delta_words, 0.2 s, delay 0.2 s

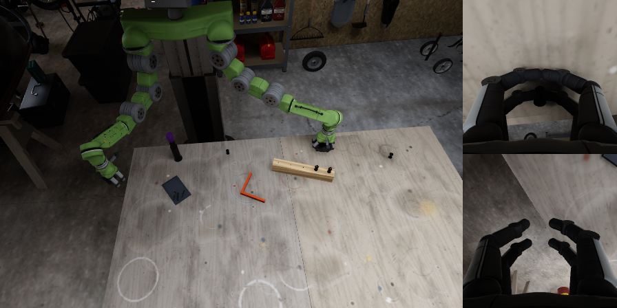R -641 1149 692, -1 100 0, 89 1 -46, 28, tips 18 -22 147, 18 22 147, -18 22 147, -18 -22 147. L 421 1282 937, -1 100 0, -99 -1 13, 0, tips 18 8 131, 18 -5 131, -18 -12 131, -18 12 131. Base. Camera 1286, -5 81 58, 100 7 0

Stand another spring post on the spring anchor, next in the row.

R right 0t500500500i500500500m500500500r500500500 L left 1 up 12 away 1 tipnear 11 tipleft 1t500498500i500502498m500503499r500497499 B500500500
